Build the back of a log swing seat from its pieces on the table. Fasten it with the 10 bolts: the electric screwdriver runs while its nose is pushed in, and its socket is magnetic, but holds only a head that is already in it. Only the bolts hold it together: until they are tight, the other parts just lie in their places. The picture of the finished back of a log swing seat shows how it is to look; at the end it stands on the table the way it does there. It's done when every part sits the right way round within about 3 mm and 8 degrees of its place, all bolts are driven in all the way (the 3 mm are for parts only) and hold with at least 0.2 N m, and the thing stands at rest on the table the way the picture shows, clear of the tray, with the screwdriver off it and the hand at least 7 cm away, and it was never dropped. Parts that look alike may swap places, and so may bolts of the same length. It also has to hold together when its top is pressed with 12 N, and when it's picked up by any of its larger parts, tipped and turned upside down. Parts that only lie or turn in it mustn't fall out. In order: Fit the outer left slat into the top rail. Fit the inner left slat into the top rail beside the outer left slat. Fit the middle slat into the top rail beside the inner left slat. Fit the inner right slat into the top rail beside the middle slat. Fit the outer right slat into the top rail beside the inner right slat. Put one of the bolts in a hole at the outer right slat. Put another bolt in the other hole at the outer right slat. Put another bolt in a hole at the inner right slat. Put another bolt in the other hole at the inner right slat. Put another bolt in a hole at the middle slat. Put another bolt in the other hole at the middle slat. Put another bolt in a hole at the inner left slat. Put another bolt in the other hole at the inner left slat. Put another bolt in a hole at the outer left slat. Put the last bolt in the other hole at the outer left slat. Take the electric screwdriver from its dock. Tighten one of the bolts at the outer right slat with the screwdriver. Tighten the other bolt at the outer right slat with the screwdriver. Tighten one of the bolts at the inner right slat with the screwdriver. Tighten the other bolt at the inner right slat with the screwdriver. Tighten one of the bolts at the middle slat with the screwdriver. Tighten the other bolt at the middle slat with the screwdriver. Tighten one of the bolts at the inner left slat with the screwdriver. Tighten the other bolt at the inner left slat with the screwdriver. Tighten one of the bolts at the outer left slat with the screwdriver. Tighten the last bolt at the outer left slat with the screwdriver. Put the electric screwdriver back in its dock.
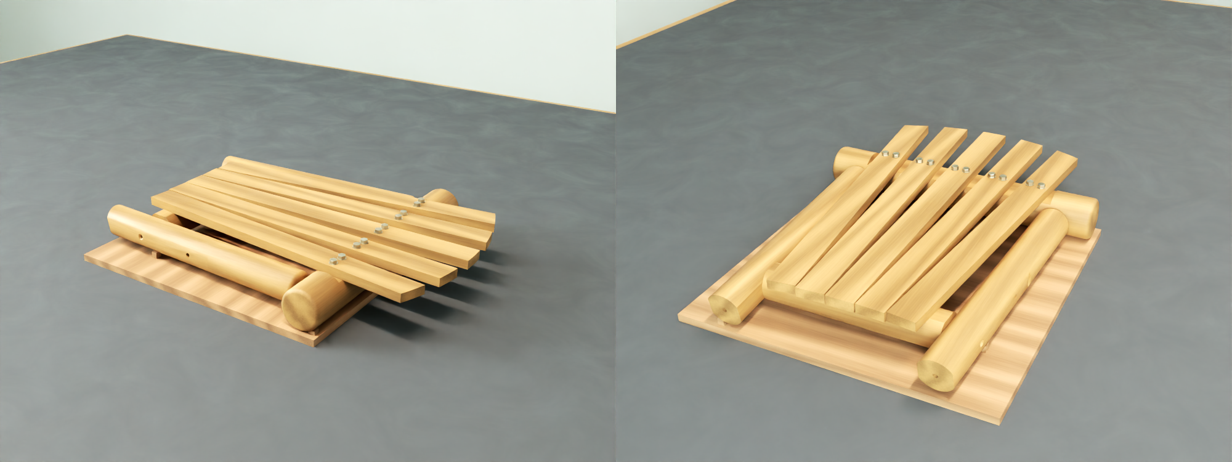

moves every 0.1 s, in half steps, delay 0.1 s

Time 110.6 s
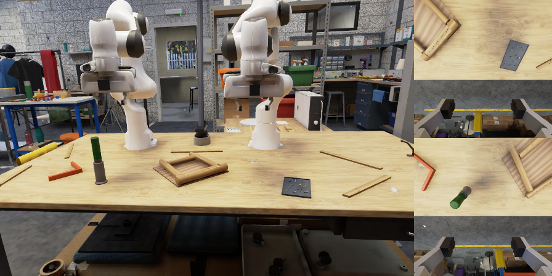C516 R412536491500600499599500490080e401449605 L540543475500600500599500490080e573450582

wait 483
R502502501
R510506508500496500500
R520510517500492500500
R532514529500486500500
R544520540500482500500
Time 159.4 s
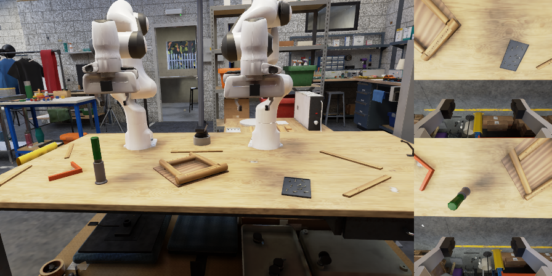C516 R414537493500600499600500493080e401449607 L540543475500600500599500490080e573450582

R557526550500476500500
R565530559500472500500
R572528563500470500500
R576526565500468500500
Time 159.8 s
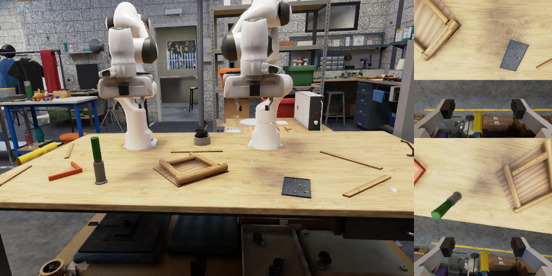C516 R425542503500600499600500510080e402449613 L540543475500600500599500490080e573450582

R580528564500468500500
R580530564500468500500
R578530565500468500500
R576528565501468498500
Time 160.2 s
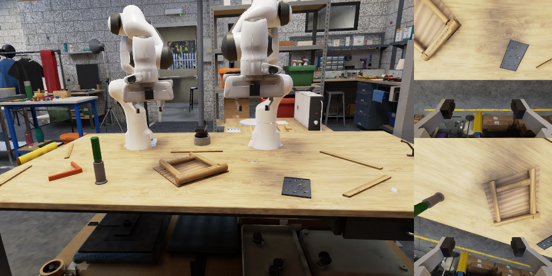C516 R442549517500600499594501533080e403449619 L540543475500600500599500490080e573450582

R573528566501468498500
R571530565501470498500
R573532566500470500500
R575536566502468501470
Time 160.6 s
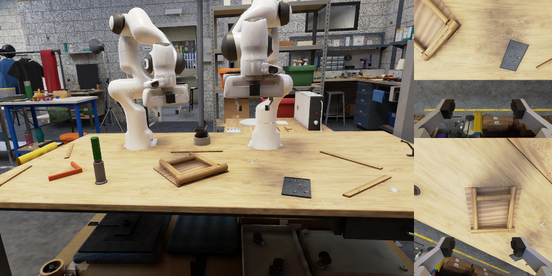C516 R459555531500600499584500555080e403449622 L540543475500600500599500490080e573450582

R578536565503468499500
R578538563501468498500
R577540561501468498500
R573542560501468498500
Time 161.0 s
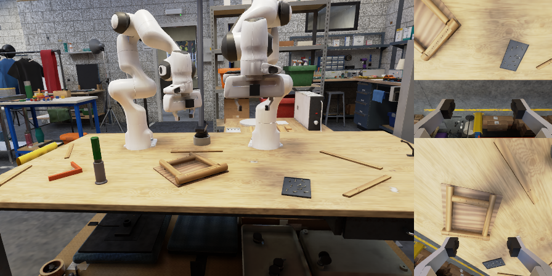C516 R475563545500600499568501573062e406449618 L540543475500600500599500490080e573450582

R571546559501468498500
R571552561500468500500
R567558560501468498500
R564562556501468498500
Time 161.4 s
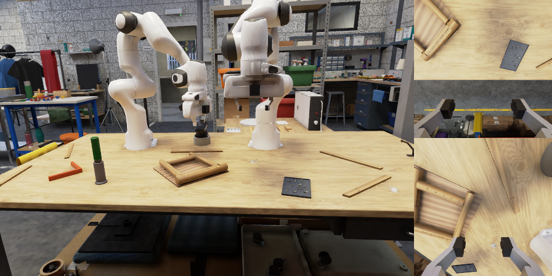C516 R491573559499600500548501587050e413450609 L540543475500600500599500490080e573450582

R560568553501470498500
R559570551501470498500
R553572545501470498500
R546570538501472498500
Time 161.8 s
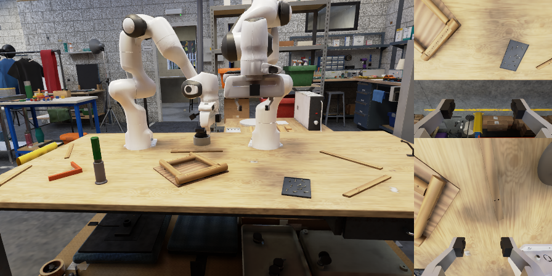C516 R504587571499600500527500596050e424455594 L540543475500600500599500490080e573450582

R538564531501476498500
R529552522499480496500
R517538512499488497500
R508524507501494498500
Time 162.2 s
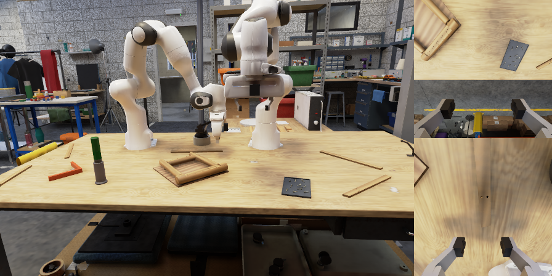C516 R512600578500600500508500600050e436464584 L540543475500600500599500490080e573450582

R503512503501496498500
hold
R501500498
hold
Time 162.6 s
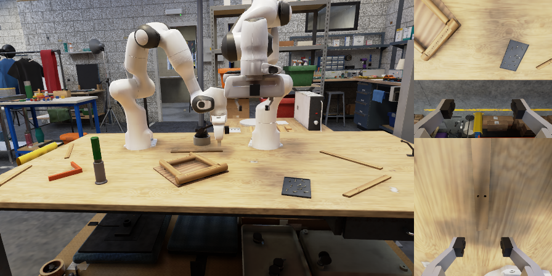C516 R514603579501600500504500600050e439466583 L540543475500600500599500490080e573450582

hold
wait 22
R500504500500500500496
R498510499
R498516499500500500486
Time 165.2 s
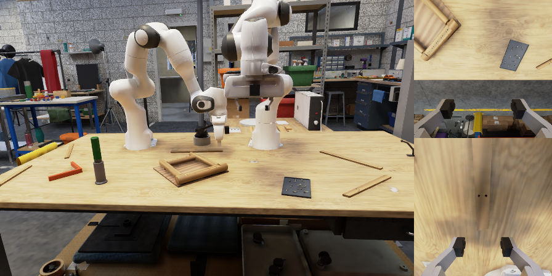C516 R514604579501600500504500600050e439466582 L540543475500600500599500490080e573450582

R500524500
R500530500
R500530500
R500524500
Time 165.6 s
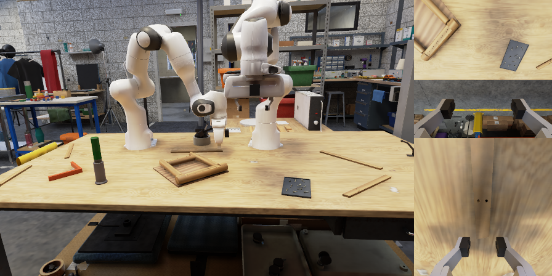C516 R513609579500600500504500600036e442469581 L540543475500600500599500490080e573450582

R499518502
R500512500500500500503
R498506499
hold
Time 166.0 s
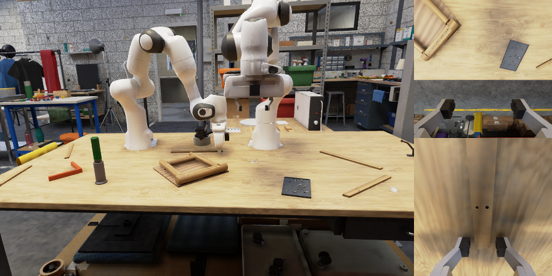C516 R513613579501600500504500600036e445472580 L540543475500600500599500490080e573450582

R500500500500500500495
hold
R500500500500500500462
hold
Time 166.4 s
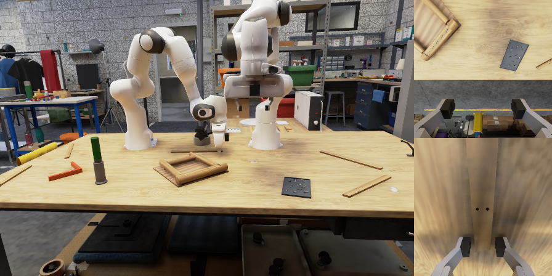C516 R513613579500600500505500600034e445472580 L540543475500600500599500490080e573450582

hold
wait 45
L502500501
R500494500 L508504501
R500488500 L518510502
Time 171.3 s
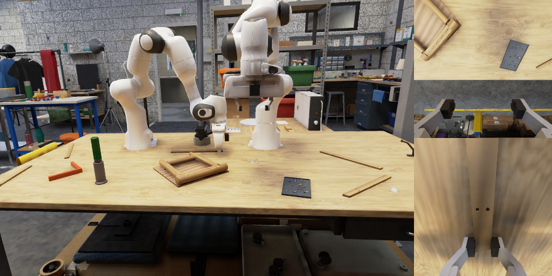C516 R513613579501600500504500600021e445472580 L540543475500600500599500490080e573450582

R499476497500502500500 L533516502
R499468491500504500500 L549520503
R501454477500508500500 L566524505
R501448465500510500500 L576528506
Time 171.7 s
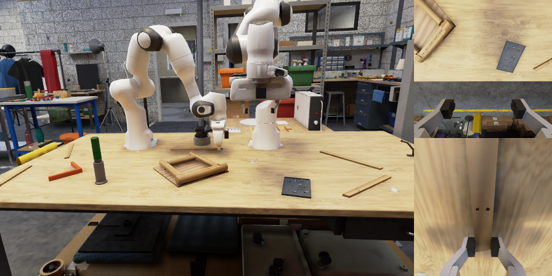C516 R513608578501600500506500600021e442469581 L547546476500600500599500490080e574449583

R501446446500516500500 L582532508
R501450431501522503500 L582536506
R503454415499524502500 L583542504
R504462404500526500500 L580550501
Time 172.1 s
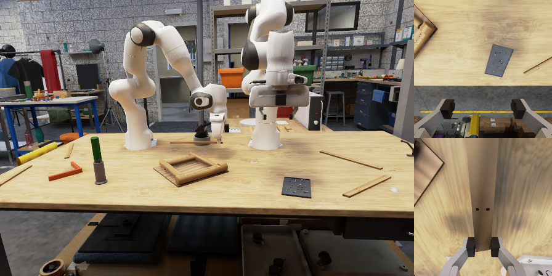C516 R513597567501600500518500598021e434464582 L564553477500600500599500490080e577449583

R504470398500528500500 L573554503
R504478398500528500500 L564554504
R503484400498526499500 L551550504
R501490399498526499500 L537542504
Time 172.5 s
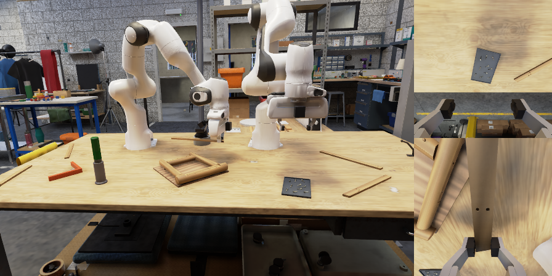C516 R514590546501600500537500593021e431464578 L580564477500600500599500490080e578450578

R501496401500526500500 L522532503
R501502399498526499500 L512522502
R502510398498528499500
R501516399498528499500 L503502499
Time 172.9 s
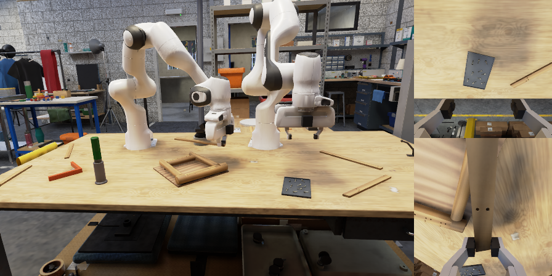C516 R514589524501600500555500584021e432469571 L585572478500600500599500490080e579451573

R504520404498526499500
R505522413498524499500
R503524427498520499500
R501522446498516499500
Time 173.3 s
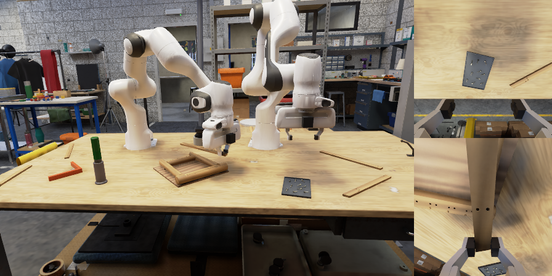C516 R515593503501600500570500571021e435478562 L586572478500600500599500490080e579451573

R501518465498512499500
R501514477
R501508490500502500500
hold
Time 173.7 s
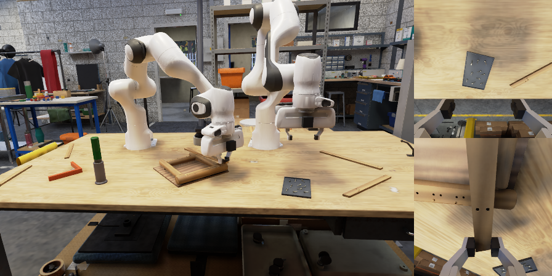C516 R515597494501600499576500564021e437483558 L586572478500600500599500490080e579451573

hold
hold
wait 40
R500504500
R500510500
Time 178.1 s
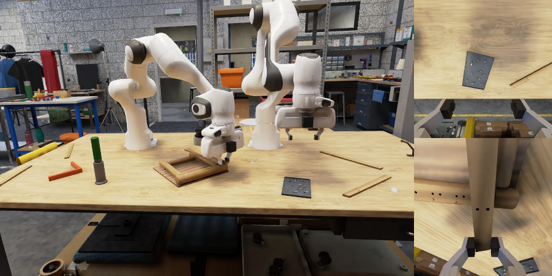C516 R515598494501600499577500564021e437484558 L586572478500600500599500490080e579451573

R500518500
R502522501
R502522501
R502518501
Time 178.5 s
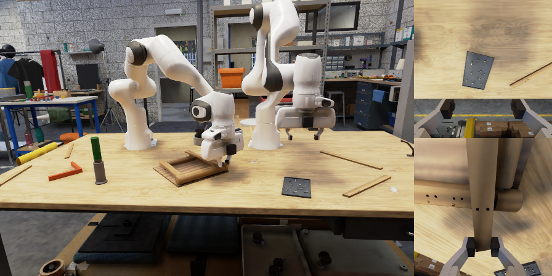C516 R515601494501600499577500564021e438486557 L586572478500600500599500490080e579451573

R500512500
R499508502
hold
R500502500
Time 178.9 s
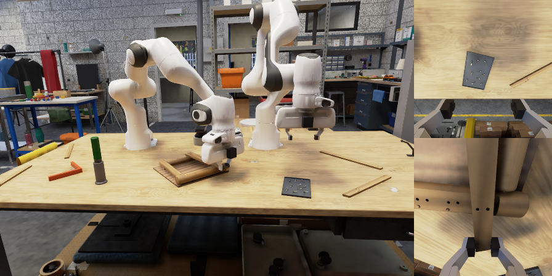C516 R515604494501600499577500564021e439487556 L586572478500600500599500490080e579451573

R500502500
R500502500498500499514
R500500500498500499512
hold
hold
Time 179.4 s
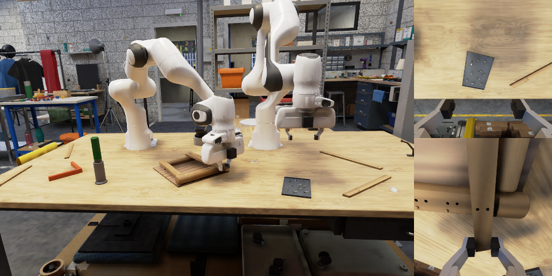C516 R515604494501600499577500564028e439487556 L586572478500600500599500490080e579451573

hold
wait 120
R500498500
R500490500
R501484498
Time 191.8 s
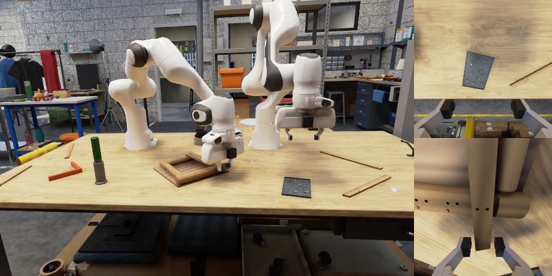C516 R515604494501600499577500564033e439487556 L586572478500600500599500490080e579451573

R496476492
R488474486
R475472473
R464480463
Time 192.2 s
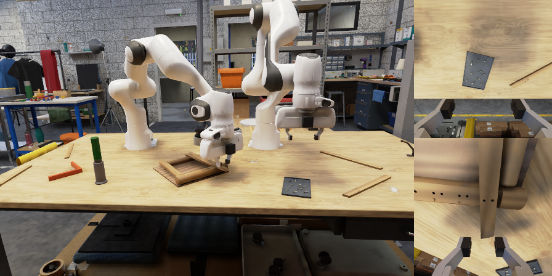C516 R513599492501600499577500564033e437485557 L586572478500600500599500490080e579451573

R448488447500502500500
R436494437
R426498430502504501500
R422500428
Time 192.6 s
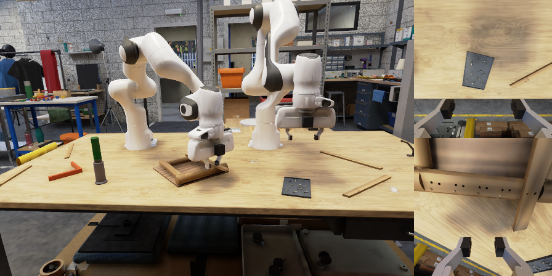C516 R501596480501600499577500563033e432484555 L586572478500600500599500490080e579451573

R414500434500504500500
R407502444
R402500453500504500500
R400498459500504500500
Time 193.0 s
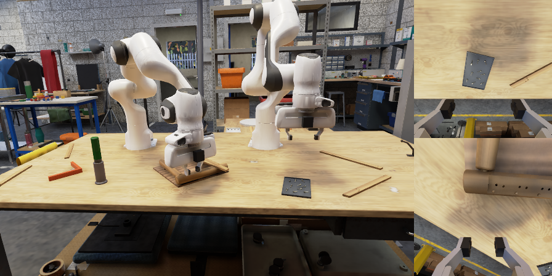C516 R482596467501600499579500562033e425485550 L586572478500600500599500490080e579451573

R401498462498504499500
R400502465500506500500
R396504470500506500500
R397502473500506500500
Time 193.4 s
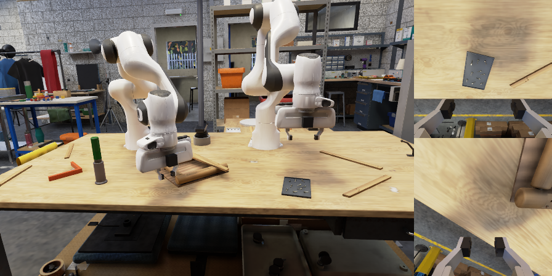C516 R460597459501600499581500559033e416483549 L586572478500600500599500490080e579451573

R398500477
R395500481500506500500
R392500484500506500500
R392504490500506500500
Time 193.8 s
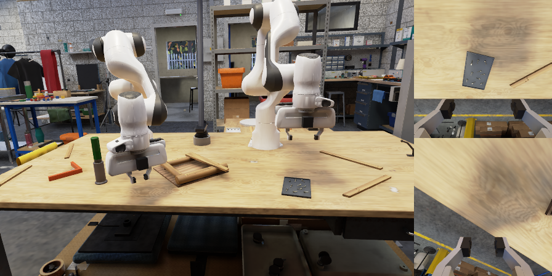C516 R438596454501600499583500556033e407481548 L586572478500600500599500490080e579451573

R393506493500506500500
R393504493500508500500
R394506497500508500500
R392504501499508502505
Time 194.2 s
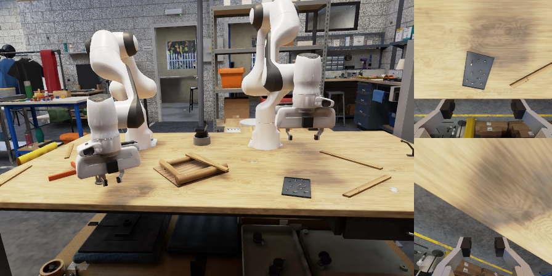C516 R414598453501600499586500552033e399480548 L586572478500600500599500490080e579451573

R392502503499508502500
R394500503500508500516
R391502505502508501500
R393502507502508501500
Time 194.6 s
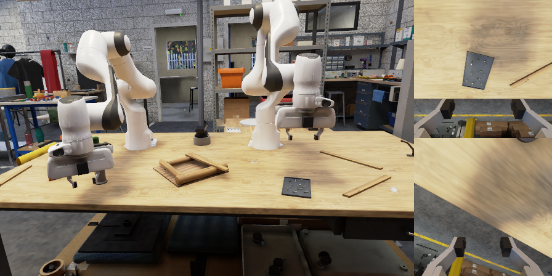C516 R391598454500600499588500547049e391479550 L586572478500600500599500490080e579451573

R391502511500508500500
R392500515500508500500
R395502520500510500500
R398504524500510500504
